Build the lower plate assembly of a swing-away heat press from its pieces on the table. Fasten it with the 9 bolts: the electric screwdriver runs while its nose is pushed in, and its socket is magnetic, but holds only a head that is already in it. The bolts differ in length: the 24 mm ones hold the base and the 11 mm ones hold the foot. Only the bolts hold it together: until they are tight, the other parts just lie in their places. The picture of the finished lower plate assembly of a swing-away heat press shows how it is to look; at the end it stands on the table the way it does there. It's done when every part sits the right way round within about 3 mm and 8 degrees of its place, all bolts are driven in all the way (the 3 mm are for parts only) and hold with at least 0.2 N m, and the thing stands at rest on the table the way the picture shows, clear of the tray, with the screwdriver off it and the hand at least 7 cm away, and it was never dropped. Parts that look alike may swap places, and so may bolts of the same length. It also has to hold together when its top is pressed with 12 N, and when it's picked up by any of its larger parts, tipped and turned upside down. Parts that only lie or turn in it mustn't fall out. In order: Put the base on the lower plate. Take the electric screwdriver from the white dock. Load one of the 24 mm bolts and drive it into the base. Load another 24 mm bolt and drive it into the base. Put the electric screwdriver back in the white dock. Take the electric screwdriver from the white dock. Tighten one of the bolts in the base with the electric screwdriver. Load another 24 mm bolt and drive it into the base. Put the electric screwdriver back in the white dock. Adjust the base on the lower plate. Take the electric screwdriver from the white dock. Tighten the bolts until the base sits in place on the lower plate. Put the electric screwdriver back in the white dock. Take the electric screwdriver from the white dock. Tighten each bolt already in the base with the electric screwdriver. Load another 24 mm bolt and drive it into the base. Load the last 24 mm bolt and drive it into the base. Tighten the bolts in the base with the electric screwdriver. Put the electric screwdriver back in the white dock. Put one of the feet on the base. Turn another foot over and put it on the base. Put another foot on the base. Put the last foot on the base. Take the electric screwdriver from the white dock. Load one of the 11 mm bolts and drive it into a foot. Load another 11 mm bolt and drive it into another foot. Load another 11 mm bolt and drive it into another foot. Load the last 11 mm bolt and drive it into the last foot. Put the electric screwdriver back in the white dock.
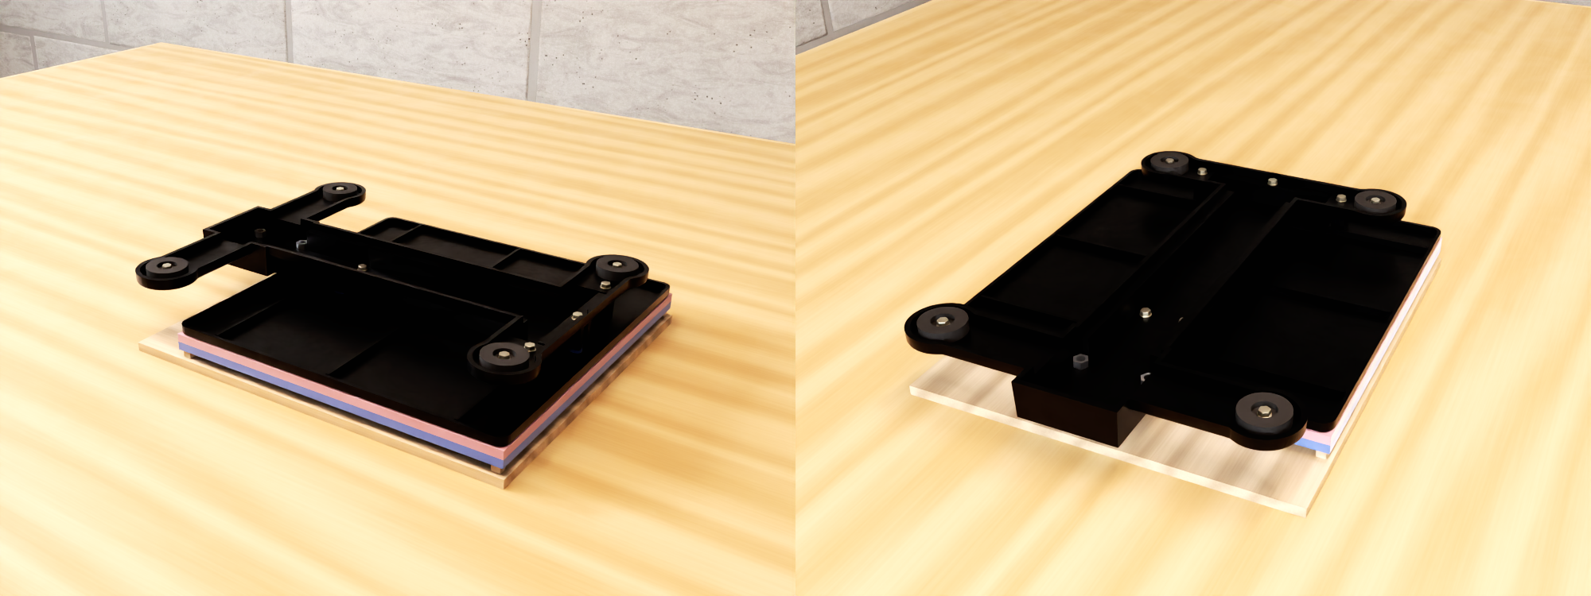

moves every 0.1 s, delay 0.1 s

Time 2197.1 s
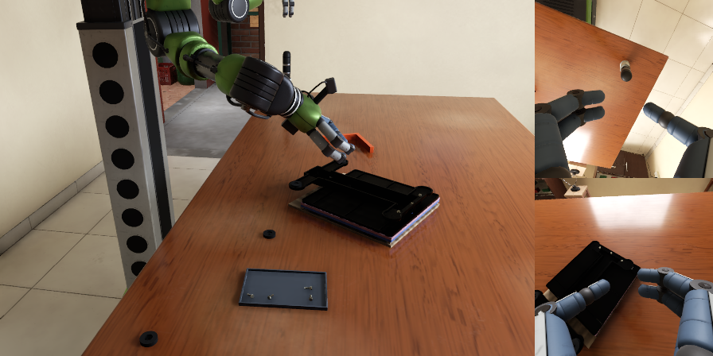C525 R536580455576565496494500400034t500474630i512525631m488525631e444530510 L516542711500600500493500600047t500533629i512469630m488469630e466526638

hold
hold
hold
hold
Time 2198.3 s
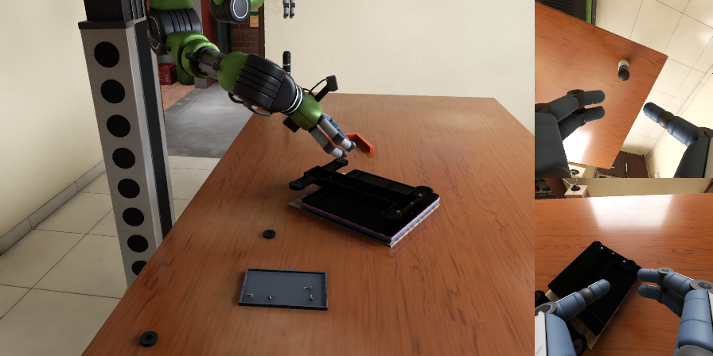C525 R536580456576565495494499400034t500474630i512525631m488525631e445530511 L516543712500600500493500600047t500533629i512469630m488469630e466526638

hold
R499503500 L499503500
R499510500e500511500 L499510500e500511500
R499520499e500521500 L498520499e500521500
R499527499e500530500 L498527499e501530501
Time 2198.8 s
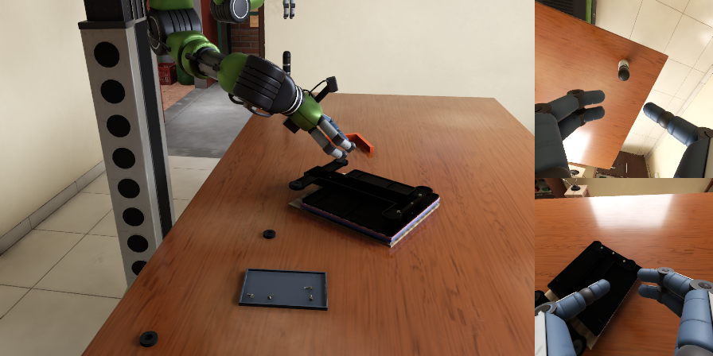C525 R536581456576565495494499400034t500474630i512525631m488525631e445532511 L516545712499600500493500600047t500533629i512469630m488469630e466528638

R499529500e500532500 L499528499e501531501
R499525500e500527500 L499524500e501527501
R499516500 L499515500
L499507500
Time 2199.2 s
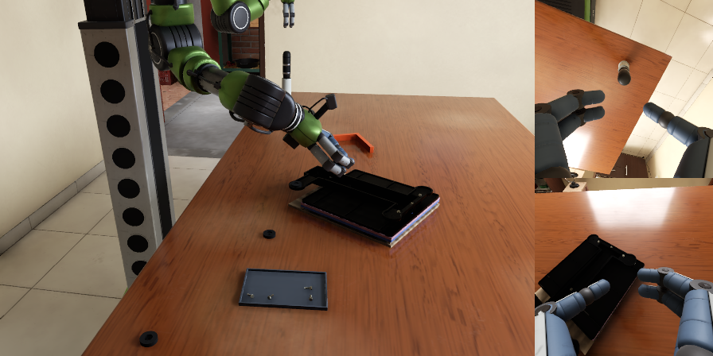C525 R536590456576565495494499400034t500474630i512525631m488525631e445541511 L516553712499600500493500600047t500533629i512469630m488469630e466537638

hold
hold
hold
hold
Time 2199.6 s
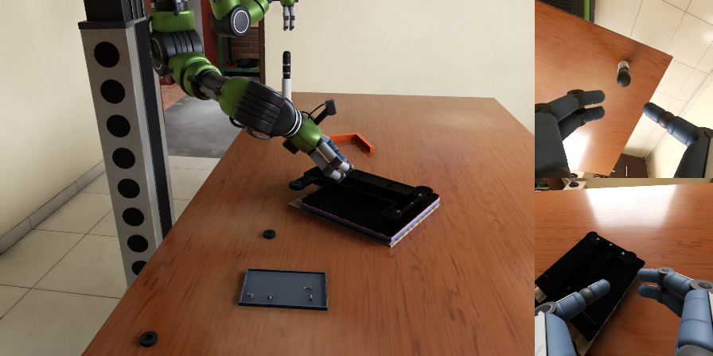C525 R536591456576565495494499400034t500474630i512525631m488525631e445541511 L516554712499600500493500600047t500533629i512469630m488469630e466537638

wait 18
R498500499500501501500
R494501499501502503500
R488503499502504506500
R480506498504507511500
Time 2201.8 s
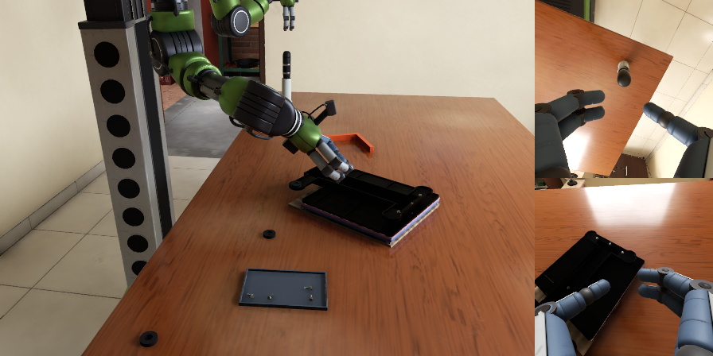C525 R535591456574567494493500400034t500474630i512525631m488525631e444541511 L516554712499600500493500600047t500533629i512469630m488469630e466537638

R472509497505511517500
R463512497507515522500
R457515496509519526500
R452516496510522529500
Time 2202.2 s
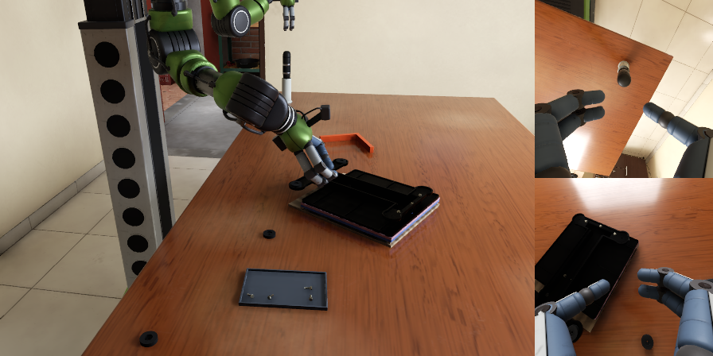C525 R525595455558581490479503402034t500474630i512525631m488525631e442541514 L516554712499600500493500600047t500533629i512469630m488469630e466537638

R450518496511523531500
R450518495511524532500
R453518494510524530500
R457519495509523528500
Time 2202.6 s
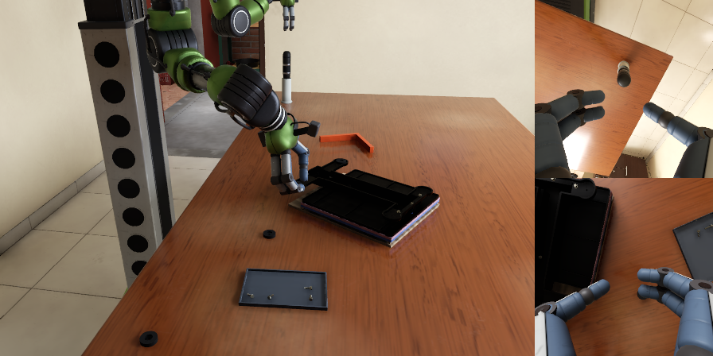C525 R509601453526596490454503411034t500474630i512525631m488525631e442541516 L516554712499600500493500600047t500533629i512469630m488469630e466537638

R463520496508521524500
R470521496507517519500
R478521497505512514500
R486521498503507509500
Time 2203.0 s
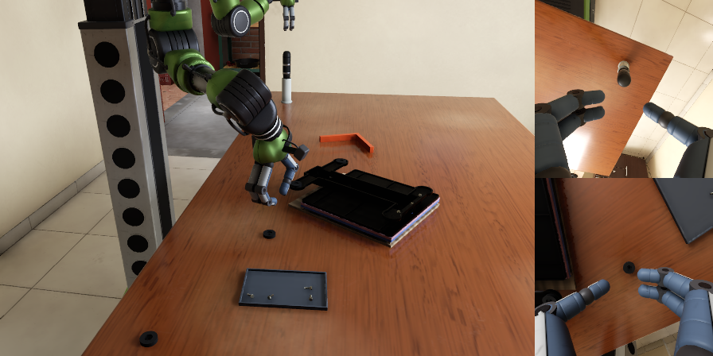C525 R499608452502600495437497422034t500474630i512525631m488525631e443541514 L516554712499600500493500600047t500533629i512469630m488469630e466537638

R492518499502504505500
R496513499
R498509499
hold
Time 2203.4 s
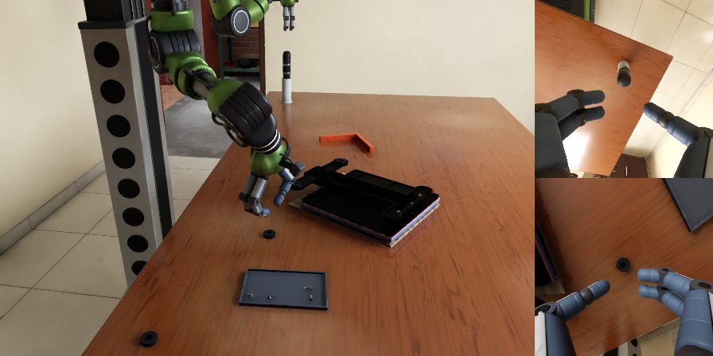C525 R497613452497600497435496425034t500474630i512525631m488525631e443541513 L516554712499600500493500600047t500533629i512469630m488469630e466537638

hold
hold
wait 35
R499502500
R499506500
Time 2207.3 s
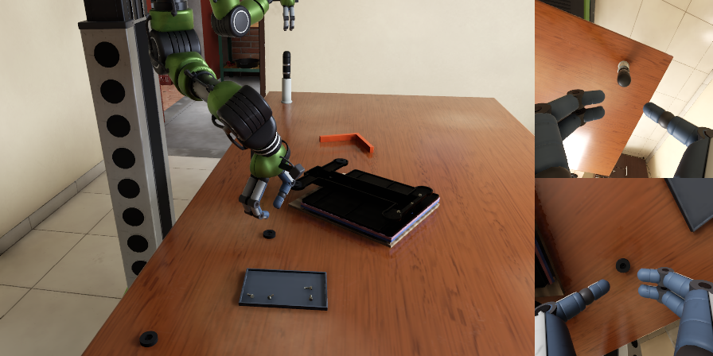C525 R497613452497600497435495425034t500474630i512525631m488525631e443541513 L516554712499600500493500600047t500533629i512469630m488469630e466537638

R499513500
R500518500
R500522500
R500523499
